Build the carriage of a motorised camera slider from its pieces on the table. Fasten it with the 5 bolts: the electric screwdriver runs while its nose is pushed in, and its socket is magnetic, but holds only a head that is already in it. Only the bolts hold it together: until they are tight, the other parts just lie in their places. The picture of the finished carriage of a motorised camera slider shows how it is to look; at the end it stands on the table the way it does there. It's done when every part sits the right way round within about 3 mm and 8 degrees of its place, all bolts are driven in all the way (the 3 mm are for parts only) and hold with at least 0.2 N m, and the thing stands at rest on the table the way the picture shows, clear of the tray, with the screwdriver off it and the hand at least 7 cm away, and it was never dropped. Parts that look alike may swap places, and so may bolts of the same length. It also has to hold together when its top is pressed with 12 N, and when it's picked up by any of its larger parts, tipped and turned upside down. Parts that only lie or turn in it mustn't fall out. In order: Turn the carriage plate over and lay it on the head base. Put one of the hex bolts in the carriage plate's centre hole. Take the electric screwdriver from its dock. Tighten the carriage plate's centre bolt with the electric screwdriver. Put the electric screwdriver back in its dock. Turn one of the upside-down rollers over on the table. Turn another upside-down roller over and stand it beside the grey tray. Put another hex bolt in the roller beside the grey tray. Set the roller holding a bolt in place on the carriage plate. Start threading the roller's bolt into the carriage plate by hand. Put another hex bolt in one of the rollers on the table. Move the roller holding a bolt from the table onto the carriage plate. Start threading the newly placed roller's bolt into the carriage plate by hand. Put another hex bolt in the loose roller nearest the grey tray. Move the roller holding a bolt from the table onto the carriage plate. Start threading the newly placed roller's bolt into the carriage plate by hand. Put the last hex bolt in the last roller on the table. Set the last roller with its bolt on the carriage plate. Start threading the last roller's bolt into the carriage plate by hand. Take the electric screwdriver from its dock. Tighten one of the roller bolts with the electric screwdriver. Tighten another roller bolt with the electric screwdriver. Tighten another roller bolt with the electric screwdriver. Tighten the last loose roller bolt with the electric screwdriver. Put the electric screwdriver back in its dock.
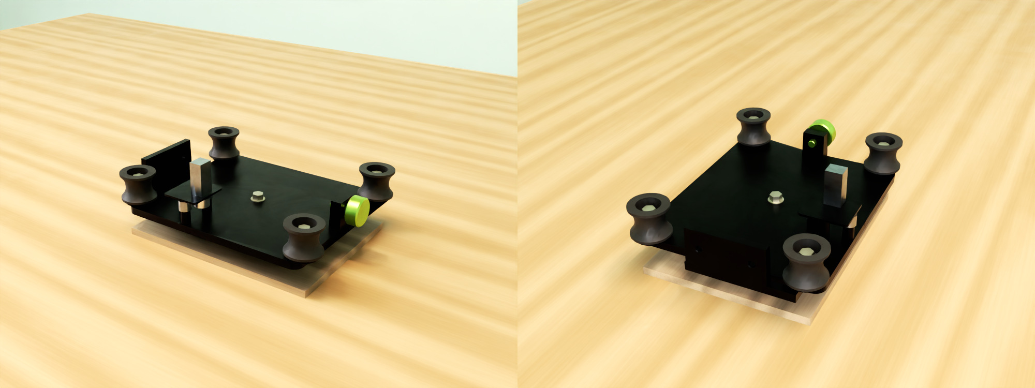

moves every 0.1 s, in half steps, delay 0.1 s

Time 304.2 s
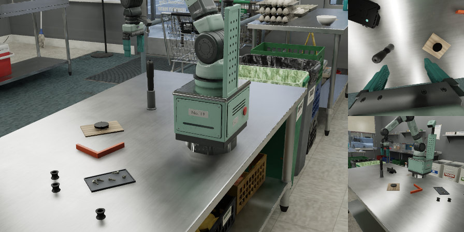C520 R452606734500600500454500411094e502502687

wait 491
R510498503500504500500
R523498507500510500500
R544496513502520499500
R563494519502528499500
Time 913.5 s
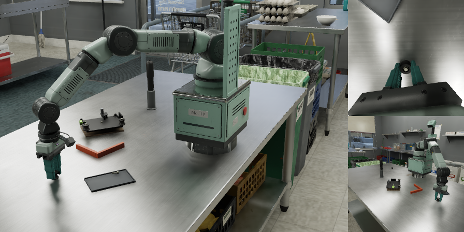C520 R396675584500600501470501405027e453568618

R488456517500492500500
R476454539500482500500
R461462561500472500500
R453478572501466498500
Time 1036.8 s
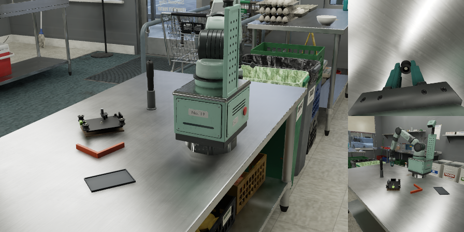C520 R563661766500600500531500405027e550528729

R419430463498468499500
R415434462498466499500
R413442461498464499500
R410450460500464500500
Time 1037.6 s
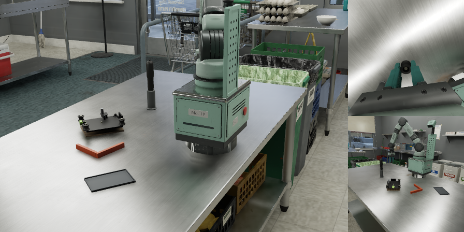C520 R527639751500600500573500431027e529508710

R401490454498460499500
R401496454498460499500
R399498455499460502500
R399498455499462502500
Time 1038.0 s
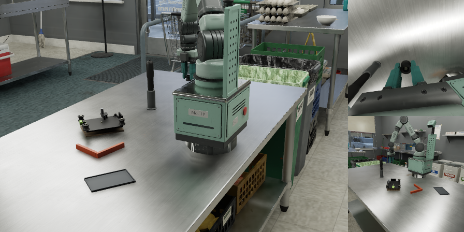C520 R507637742501600500589499454027e520506706

R399500455500462500500
R401502456500460500500
R401502456499460502500
R400504457499460502500
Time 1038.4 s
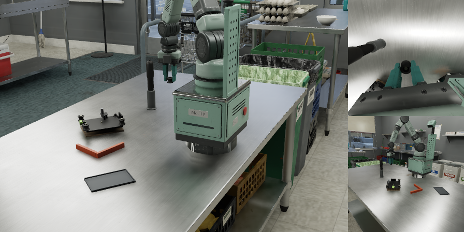C520 R486637733501600500598499481027e509507702

R400510457500460500500e441516487
R404518459500462500500
R403524460500462500500
R403532462499462502500
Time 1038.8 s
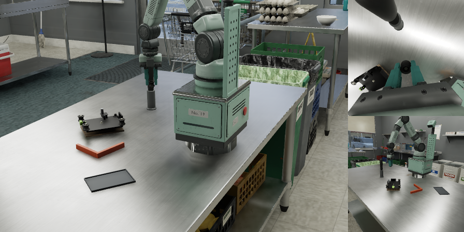C520 R466639725501600500600499509027e497511700

R403540462499462502500
R407546462500464500500
R408554460500464500500
R413554461500466500500
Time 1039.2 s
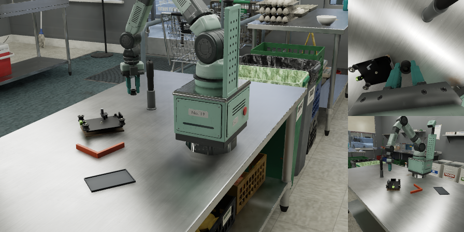C520 R446648717501600500594499535027e483521701

R424546469501470502500
R442540476501478502500
R467536486499486502500
R487528494
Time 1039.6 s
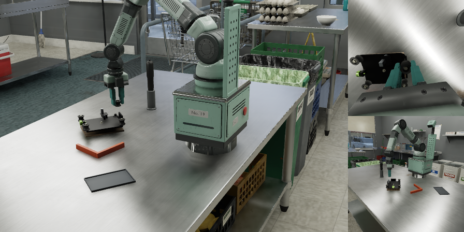C520 R432657711500600500585500552027e473530700

hold
hold
hold
hold
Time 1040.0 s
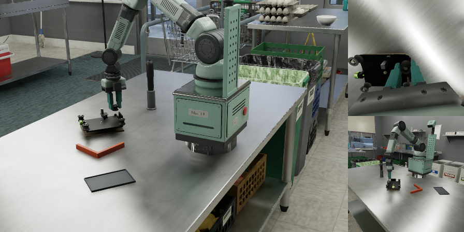C520 R431660710500600500585500553027e473531701

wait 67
R499502502
R498508506
R498516512
R497518510
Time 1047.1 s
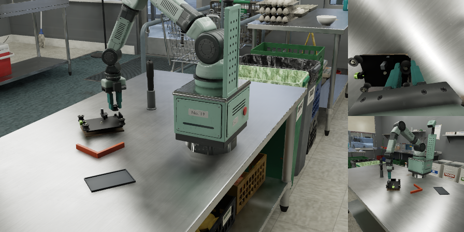C520 R431661711500600500585500553027e472533702

R498516506
R499512502
R500510500e490506493
R498508499
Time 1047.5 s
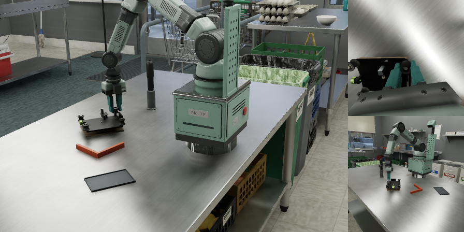C520 R431664712500600500585500553027e471535702

R499506498
R500504500
R500506500
R500506500
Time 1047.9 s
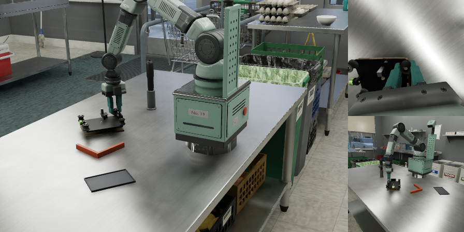C520 R431665712500600500585500553027e470536702

R500506500
R500506500
R500508500
R500506500
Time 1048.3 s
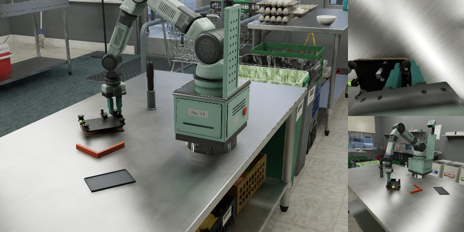C520 R431667712500600500585500553027e469537702

hold
hold
hold
hold
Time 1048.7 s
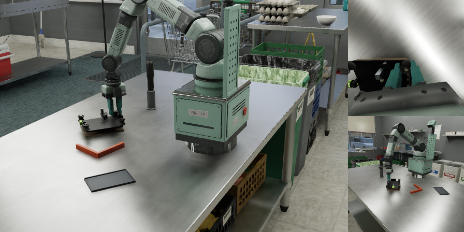C520 R431667712500600500585500553027e469537702

hold
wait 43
R500502500500500500515
R500502500500500500509
hold
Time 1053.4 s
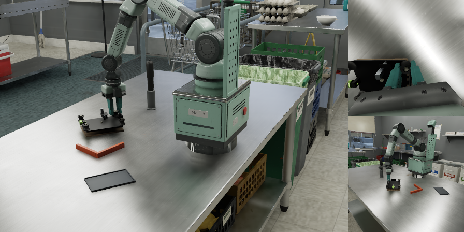C520 R431667712500600500585500553036e469537702

hold
R500494500
R500480500
R498470499
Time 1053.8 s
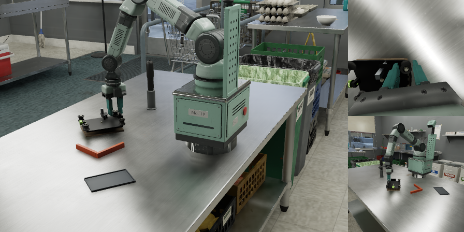C520 R431666712500600500585500553036e470536702

R498470499
R498478499500486500495
R501490498500450500500
R501496498500418500495
